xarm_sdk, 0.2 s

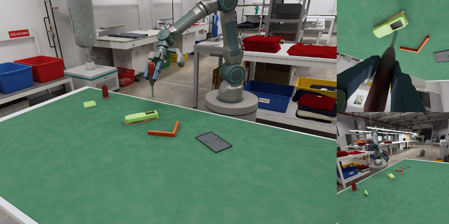R 474 -286 226, 70 10 -71, -15 99 -1, 32. Base. Camera 1449 383 588, -78 -47 -43, -50 86 -2
arm.set_servo_cartesian([473.7, -285.8, 226.5, -179.6, 44.8, -171.2])
arm.set_gripper_position(300)
base.move(0.0, 0.0, 0.0)

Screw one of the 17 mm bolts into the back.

arm.set_servo_cartesian([483.2, -231.5, 226.0, -180.1, 45.1, -165.1])
arm.set_gripper_position(189)
